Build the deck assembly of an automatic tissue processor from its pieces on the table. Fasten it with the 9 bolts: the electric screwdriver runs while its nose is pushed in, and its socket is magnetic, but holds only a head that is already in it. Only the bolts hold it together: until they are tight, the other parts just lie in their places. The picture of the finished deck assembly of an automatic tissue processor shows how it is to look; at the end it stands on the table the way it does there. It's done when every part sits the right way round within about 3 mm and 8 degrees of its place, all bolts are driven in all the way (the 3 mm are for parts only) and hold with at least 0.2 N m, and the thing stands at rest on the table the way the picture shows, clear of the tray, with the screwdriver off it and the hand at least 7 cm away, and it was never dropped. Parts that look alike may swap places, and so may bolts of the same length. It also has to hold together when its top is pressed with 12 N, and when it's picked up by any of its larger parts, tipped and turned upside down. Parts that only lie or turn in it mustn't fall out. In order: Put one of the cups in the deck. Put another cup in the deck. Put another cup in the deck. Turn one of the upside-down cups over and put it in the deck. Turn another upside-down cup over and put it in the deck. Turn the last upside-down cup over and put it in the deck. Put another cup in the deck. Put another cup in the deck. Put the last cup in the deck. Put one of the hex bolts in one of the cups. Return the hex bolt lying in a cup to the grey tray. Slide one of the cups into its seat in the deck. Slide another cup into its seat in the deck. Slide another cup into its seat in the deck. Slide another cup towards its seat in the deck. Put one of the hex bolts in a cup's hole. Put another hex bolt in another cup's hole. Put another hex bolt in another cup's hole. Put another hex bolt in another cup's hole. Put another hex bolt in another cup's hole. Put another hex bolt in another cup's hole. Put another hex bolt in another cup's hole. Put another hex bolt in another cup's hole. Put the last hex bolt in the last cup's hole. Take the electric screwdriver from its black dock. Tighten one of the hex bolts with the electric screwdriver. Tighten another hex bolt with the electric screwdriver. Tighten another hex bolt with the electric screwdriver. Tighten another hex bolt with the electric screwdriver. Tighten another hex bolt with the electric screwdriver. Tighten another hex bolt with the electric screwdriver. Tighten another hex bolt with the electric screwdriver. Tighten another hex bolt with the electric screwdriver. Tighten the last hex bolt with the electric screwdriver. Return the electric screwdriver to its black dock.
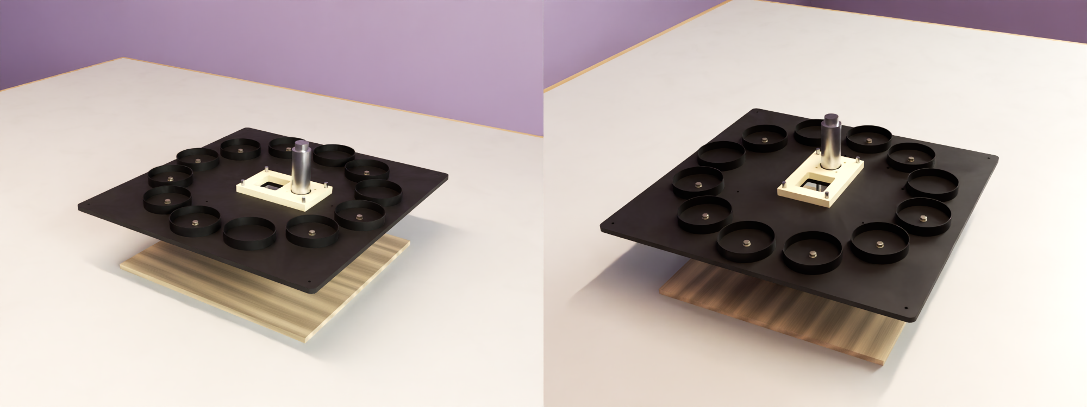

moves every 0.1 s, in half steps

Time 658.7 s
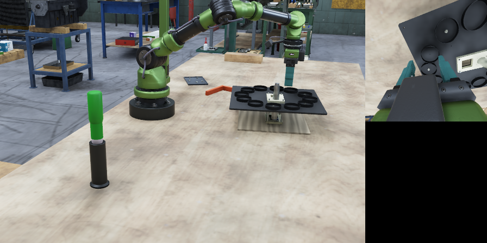C519 R601596644500600500476500403063e533527606

R470496572500476500500
R463498584500472500500
R460498592500470500500
R456500593500468500500e508496529
R453500592500468500500
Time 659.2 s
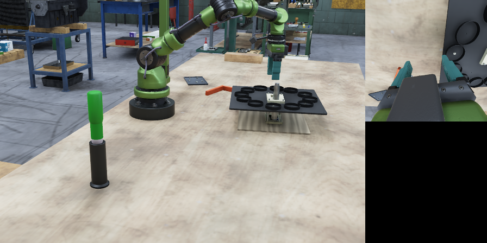C519 R590595668500600500504500400084e534525613

R451502591500470500500
R449502592500470500500
R449500592500468500500
R448498590502468499500e511504545
R448498588503470501500
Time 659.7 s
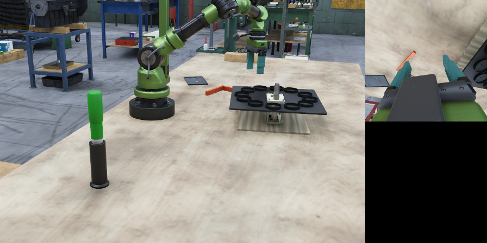C519 R577595690500600500530500405084e537524625

R445500587501470502500
R443500585500470500500
R443502585500470500500e504510556
R443500585500468500500
R440502584502468499500
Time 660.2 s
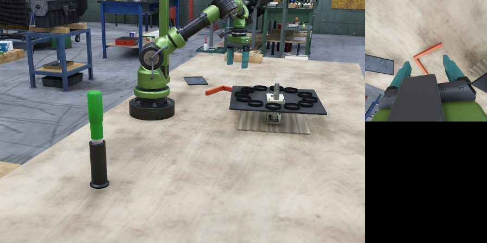C519 R560596717500600499560499420084e538526641

R437504581502470499500
R436504579500470500500e494516563
R436506579500470500500
R436506579503470501500
R433504576501470502500
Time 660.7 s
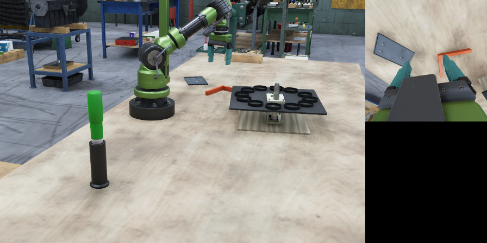C519 R544597737500600500578500438084e535530660

R441506567500472500500
R453508554502478499500
R469512538502486499500
R482512523500492500500
R492506509500496500500
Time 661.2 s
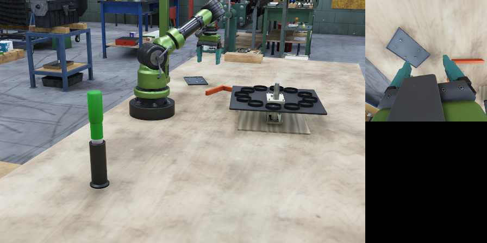C519 R532599750500600499588500453084e530533672

R499502503
hold
hold
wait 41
R497500499500492500500e505506496
R495502498502482499460
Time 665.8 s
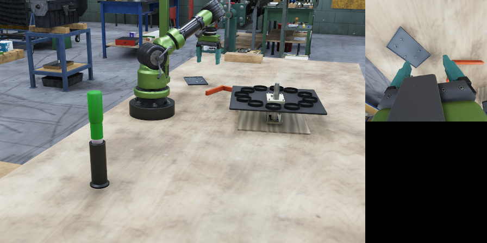C519 R532600750500600500591500458084e530534672

R489508498502464499460
R480514496504446499460
R473522496506428498460
R471532495506416500460e516516490
R473546495504416501471
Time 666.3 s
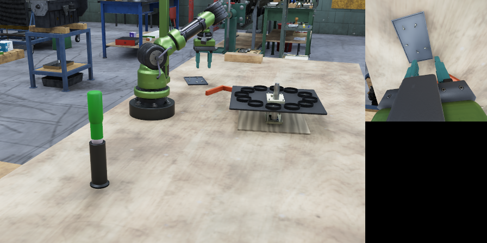C519 R526606749499600504598500519044e533535670

R473556496504420501500
R477556495504434501500
R482550496503452501500e515532501
R490538497501470502500
R496524499501486502500
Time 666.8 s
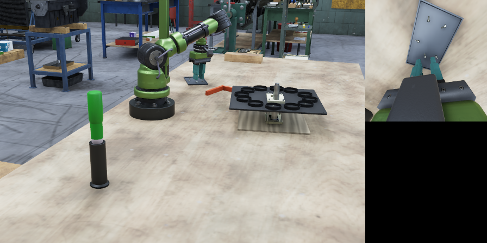C519 R521618748496600505579500561024e536543670

R500512500
hold
hold
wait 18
R500500500500500500491
R500504500500496500500
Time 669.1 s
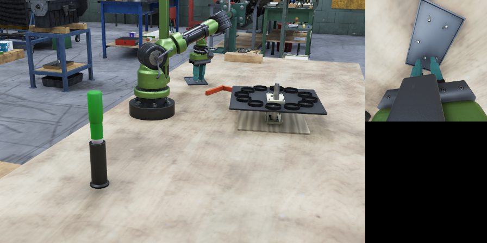C519 R521620748495600505578500563024e537544670

R500508500500494500500
R500512500
R497512499
R499508498
R502506499
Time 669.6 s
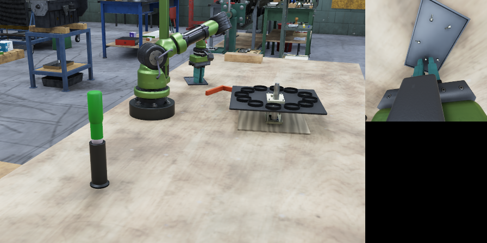C519 R521623748495600505576500564015e537545671

hold
R500502500
R500500500500500500485
hold
hold
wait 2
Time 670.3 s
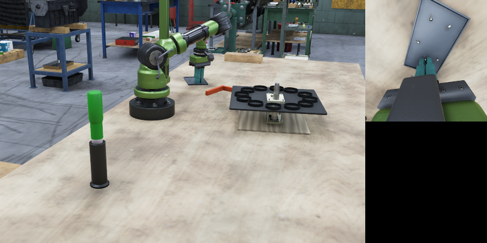C519 R521623748495600505576500564007e537545671

hold
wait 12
R500498500
R500494500
R500488500
R501482497
